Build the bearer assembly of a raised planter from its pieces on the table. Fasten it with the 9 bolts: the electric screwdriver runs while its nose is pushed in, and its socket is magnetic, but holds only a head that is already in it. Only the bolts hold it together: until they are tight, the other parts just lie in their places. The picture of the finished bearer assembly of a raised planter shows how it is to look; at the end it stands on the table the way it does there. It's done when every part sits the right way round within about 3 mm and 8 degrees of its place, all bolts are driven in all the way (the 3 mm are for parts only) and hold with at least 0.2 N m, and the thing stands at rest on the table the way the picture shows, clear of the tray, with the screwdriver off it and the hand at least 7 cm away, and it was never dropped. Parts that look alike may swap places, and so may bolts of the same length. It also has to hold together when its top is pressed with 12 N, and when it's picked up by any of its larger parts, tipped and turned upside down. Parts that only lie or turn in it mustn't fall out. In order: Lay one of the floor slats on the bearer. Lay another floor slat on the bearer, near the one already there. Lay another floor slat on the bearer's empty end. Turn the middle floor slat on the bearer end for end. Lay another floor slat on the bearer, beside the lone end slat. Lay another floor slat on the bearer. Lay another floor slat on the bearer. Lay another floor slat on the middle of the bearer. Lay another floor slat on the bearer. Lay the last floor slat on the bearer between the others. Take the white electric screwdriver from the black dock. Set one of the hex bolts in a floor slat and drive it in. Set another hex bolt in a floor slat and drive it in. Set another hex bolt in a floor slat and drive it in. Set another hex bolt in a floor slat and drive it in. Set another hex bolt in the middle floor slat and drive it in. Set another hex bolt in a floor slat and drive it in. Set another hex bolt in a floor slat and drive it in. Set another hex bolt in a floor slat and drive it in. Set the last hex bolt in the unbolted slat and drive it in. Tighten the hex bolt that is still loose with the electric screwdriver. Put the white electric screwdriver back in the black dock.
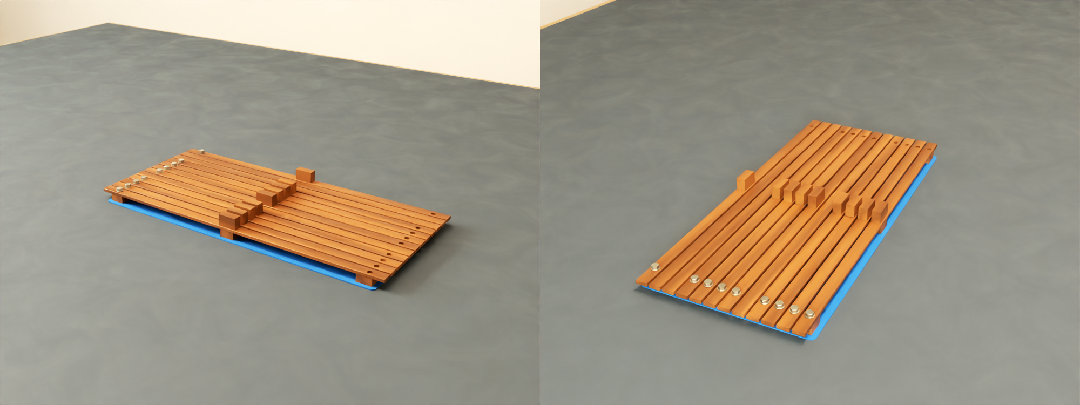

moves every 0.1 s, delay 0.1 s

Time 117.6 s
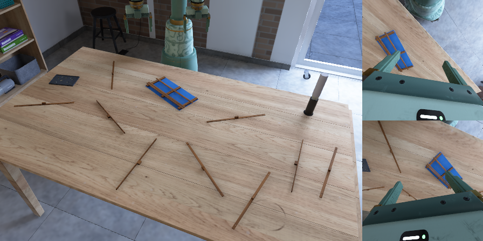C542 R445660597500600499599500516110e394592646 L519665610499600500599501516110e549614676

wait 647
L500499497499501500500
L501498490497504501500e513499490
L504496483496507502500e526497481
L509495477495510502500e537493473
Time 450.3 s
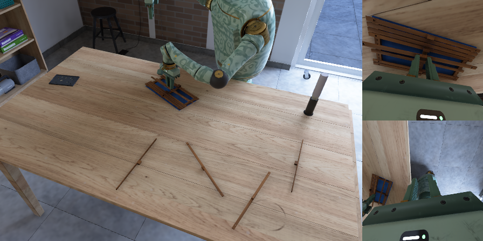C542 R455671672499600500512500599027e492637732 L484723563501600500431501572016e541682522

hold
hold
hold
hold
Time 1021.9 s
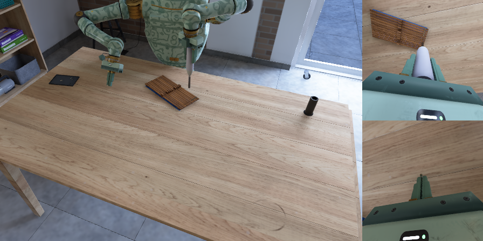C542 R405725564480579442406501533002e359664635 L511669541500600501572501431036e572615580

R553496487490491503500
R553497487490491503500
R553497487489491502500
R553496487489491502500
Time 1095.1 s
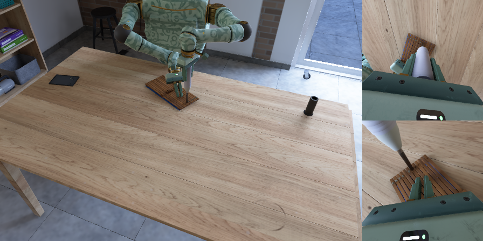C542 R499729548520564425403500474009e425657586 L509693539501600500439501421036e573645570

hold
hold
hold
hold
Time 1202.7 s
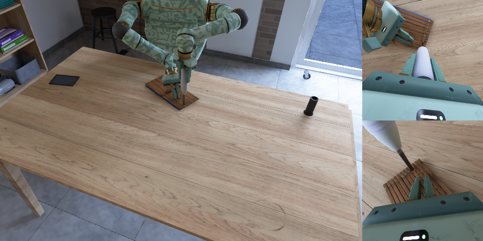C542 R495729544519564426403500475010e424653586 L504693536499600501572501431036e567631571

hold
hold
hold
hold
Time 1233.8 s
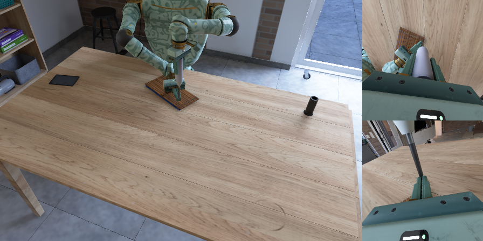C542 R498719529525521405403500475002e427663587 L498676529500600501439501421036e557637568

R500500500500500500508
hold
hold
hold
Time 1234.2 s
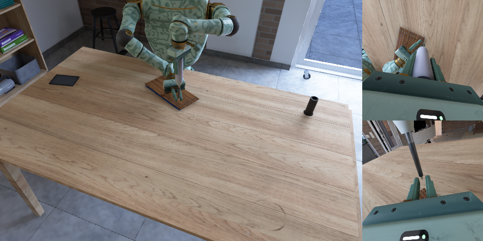C542 R498720529525521405403500475016e427664587 L498676529500600501439501421036e557637568

hold
hold
hold
R499499505
R497499511
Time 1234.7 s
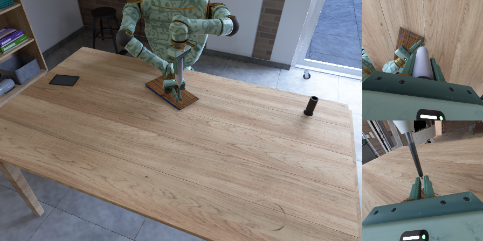C542 R498720529525521405403500475010e427664587 L498676529500600501439501421036e557637568

R495501515503500501500
R494504516508500502500
R494506514513500503500
R494508511516500504500
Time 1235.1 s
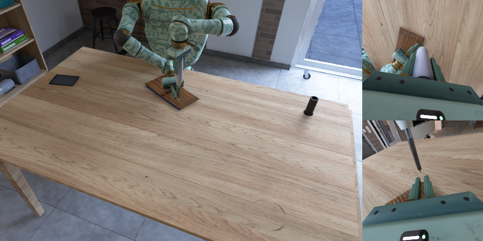C542 R495721536524531408403500474010e423661587 L498676529500600501439501421036e557637568

R493509509517500504500 L501501501
R493508508517500504500 L501505501
R494508508517501505500 L500509501
R495509508516500504500 L500512501
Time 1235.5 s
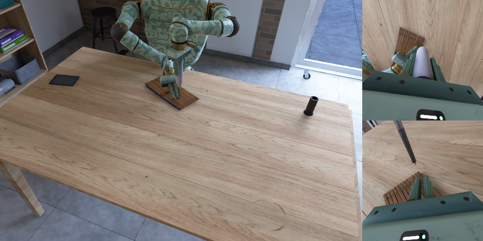C542 R492725539521554419403500475010e422653586 L498679529500600501439501421036e558639568

R496509507512500503500 L500514501
R497509504506500502500 L499514502
R499506502502500501500 L500512502
R500503501 L500510501
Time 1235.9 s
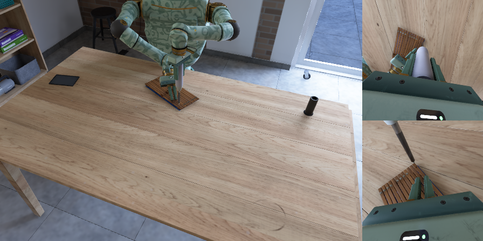C542 R491729540519564425403499475010e422651586 L498686529500600501439501421036e558644567

L500506501
hold
hold
hold
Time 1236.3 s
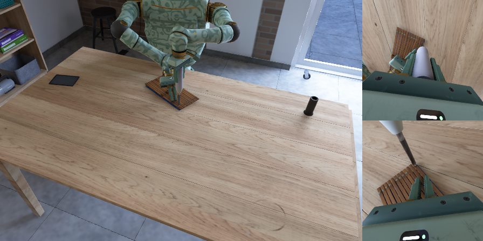C542 R491730540519564425403499475010e422651586 L498688529500600501439501421036e559645567

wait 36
L500499501
L500502501
L501502501
L501501500
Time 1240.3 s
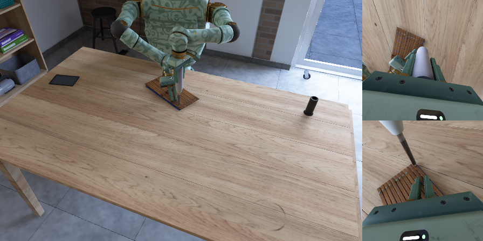C542 R491730540519564425403499475010e422651586 L498689529500600501439501421036e559646567

L500500500
L499500501
L500500501
L500500501
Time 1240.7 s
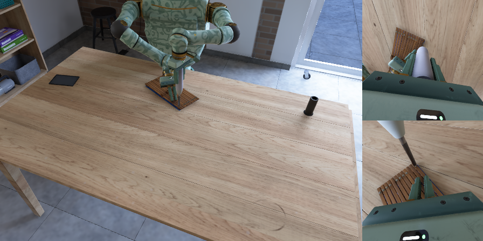C542 R491730540519564425403499475010e422651586 L498690529500600501439501421036e559646567

hold
L500500501
hold
L501500501
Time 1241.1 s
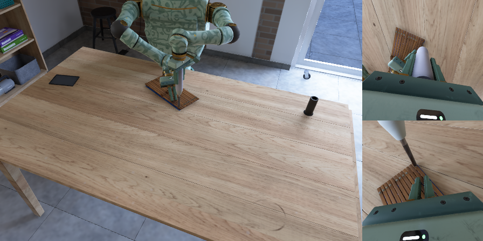C542 R491730540519564425403499475010e422651586 L498691529500600501439501421036e559647567

L500500501
L500500501
L500498501
hold
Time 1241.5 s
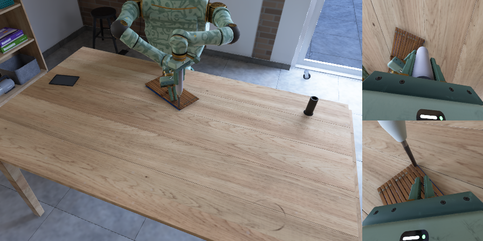C542 R491730540519564425403499475010e422651586 L498691529500600500439500421036e559647567

hold
hold
hold
hold
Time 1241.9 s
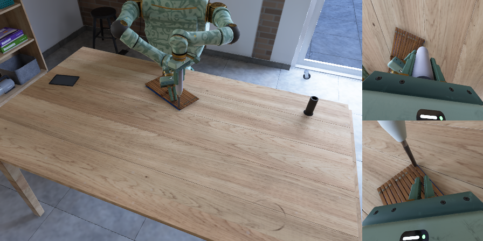C542 R491730540519564425403499475010e422651586 L498691529500600501439500421036e559647567

hold
hold
hold
hold
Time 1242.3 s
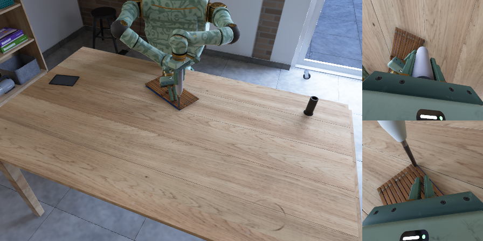C542 R491730540519564425403499475010e422651586 L498691529500600501439500421036e559647567

hold
L500499501
L500500501
hold
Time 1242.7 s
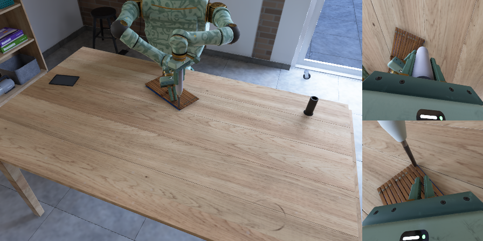C542 R491730540519564425403499475010e422651586 L498691529500600500439500421036e559647567

L500501501
hold
hold
hold
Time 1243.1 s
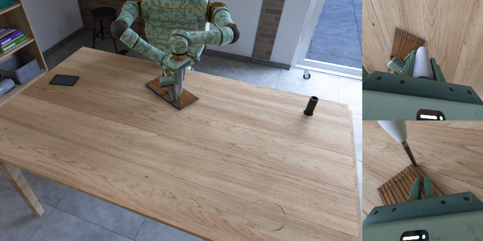C542 R491730540519564425403499475010e422651586 L498691529500600500439500421036e559647567

L500501501
hold
hold
L501501501
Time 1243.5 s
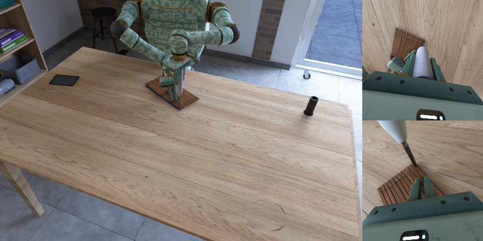C542 R491730541519564425403499475010e422651586 L498691529500600500439500421036e559647567

hold
hold
L500502500
hold
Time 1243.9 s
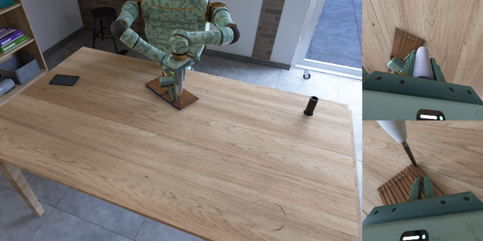C542 R491730541519564425403499475010e422651586 L498691529500600500439500421036e559647567

hold
hold
hold
L500502501
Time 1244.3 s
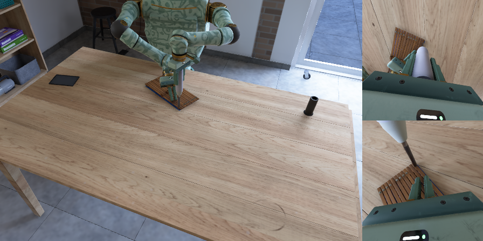C542 R491730541519564425403499475010e422651586 L498691529500600500439500421036e559647567

hold
hold
hold
hold
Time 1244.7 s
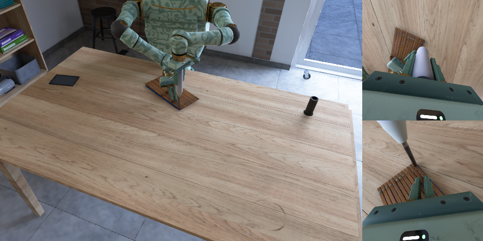C542 R491730541519564425403499475010e422651586 L498692529500600500439500421036e559647567

L501502500
hold
hold
L500502501
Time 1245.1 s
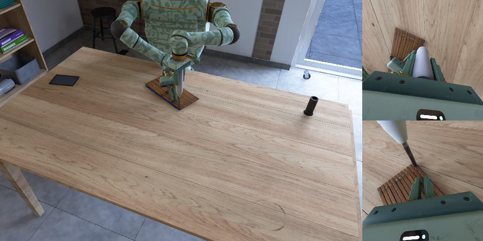C542 R491730541519564425403499475010e422651586 L498692529500600501439500421036e559648567

hold
hold
L501502501
hold
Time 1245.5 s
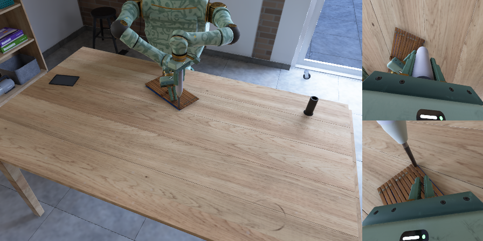C542 R491730541519564425403499475010e422651586 L498692529500600500439500421036e559648567

hold
hold
L500502501
hold
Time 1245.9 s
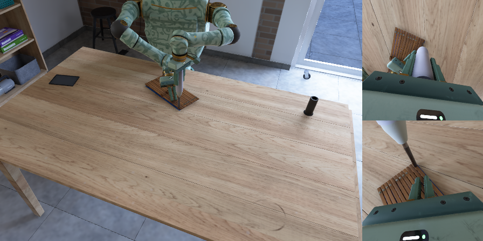C542 R491730540519564425403499475010e422651586 L498692529500600500439500421036e559648567

hold
L500502500
hold
hold
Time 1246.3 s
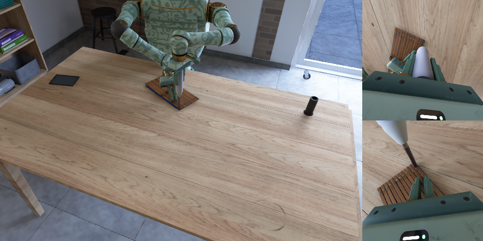C542 R491730541519564425403499475010e422651586 L498692529500600500439500421036e559648567

L500502501
hold
hold
hold
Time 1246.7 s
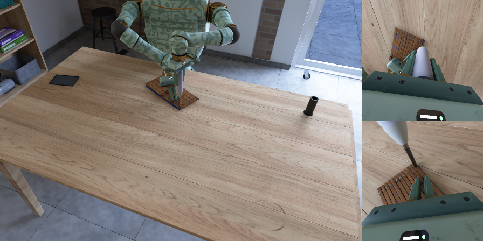C542 R491730541519564425403499475010e422651586 L498692529500600500439500421036e559648567

L500502501
hold
L501502501
hold
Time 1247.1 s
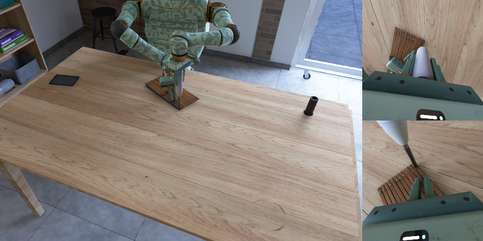C542 R491730541519564425403499475010e422651586 L498693529500600500439500421036e559648567

hold
hold
hold
hold
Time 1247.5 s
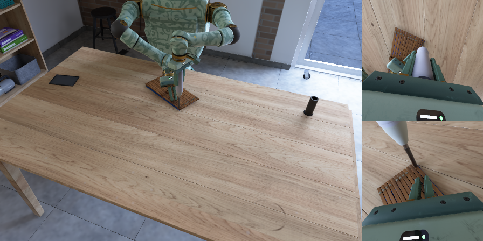C542 R491730541519564425403499475010e422651586 L498693529500600500439500421036e559648567

hold
hold
hold
hold
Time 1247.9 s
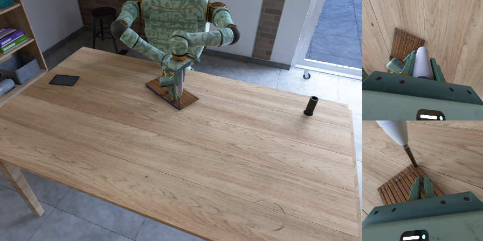C542 R491730541519564425403499475010e422651586 L498693529500600500439500421036e559648567

hold
hold
hold
hold
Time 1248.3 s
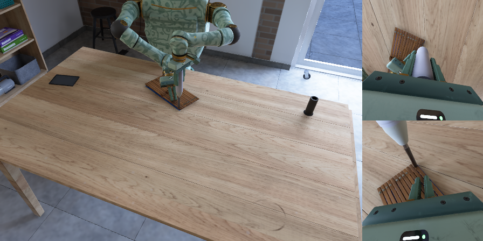C542 R491730541519564425403499475010e422651586 L498693529500600500439500421036e559648567

hold
hold
hold
R500501500
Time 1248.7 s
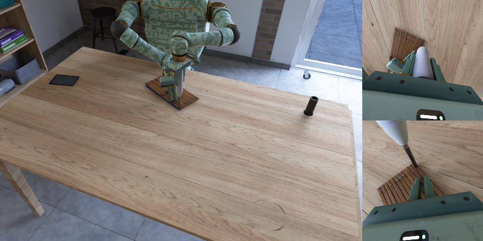C542 R491730541519564425403499475010e422651586 L498693529500600500439500421036e559648567

R500502500 L500500501
R500502501 L500499501
R500501501 L500498501
L501496500
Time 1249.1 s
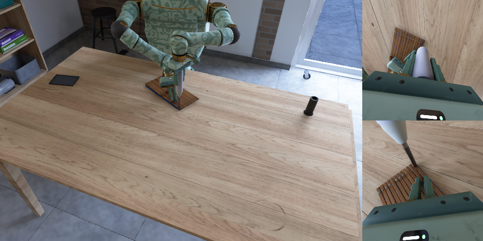C542 R491730540519564425403499475010e422652586 L498692529500600500439500421036e559648567

L501494500
L500491501
R500499501 L500488502
L500484502
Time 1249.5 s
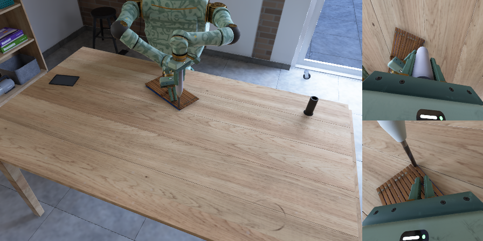C542 R491730540519564425403499475010e422652586 L498690529500600501439501421036e559646567

R500498500 L500479500
R500497501 L500477500
L500478502
L500485502
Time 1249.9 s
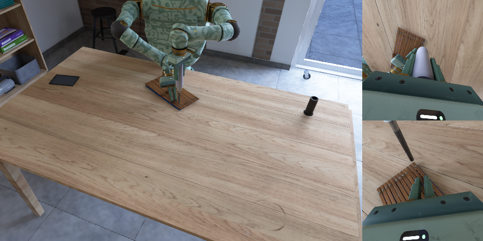C542 R491729540519564425403499475010e422651586 L499682529500600501439501421036e558641568

L500493501
hold
hold
L500498501
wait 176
R502500502 L503498503
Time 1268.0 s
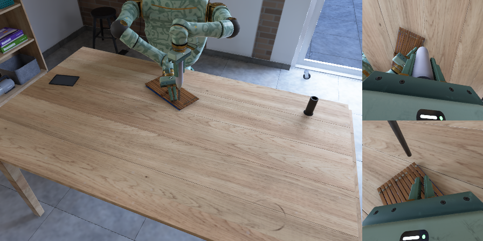C542 R491730540519564425403499475010e422651586 L499680529500600501439501421036e558640568

R505500505 L507498508
R508499508 L514498514
R511499511 L520498519
R511499511 L518501517
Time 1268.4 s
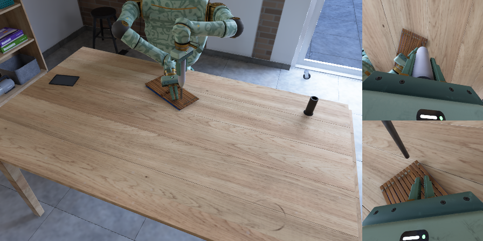C542 R494730543519564425403499475010e424652586 L504680535500600500439500421036e566640569

R509499509 L511506511
R505500506 L505511505
R502500503 L502513502
L500513501
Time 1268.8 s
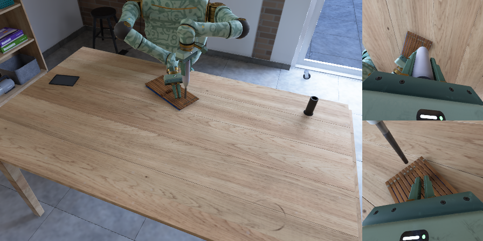C542 R496730546519564425403499475010e426653586 L507685537500600501439501421036e570642569

L500511501
L500508501
L500502501
hold
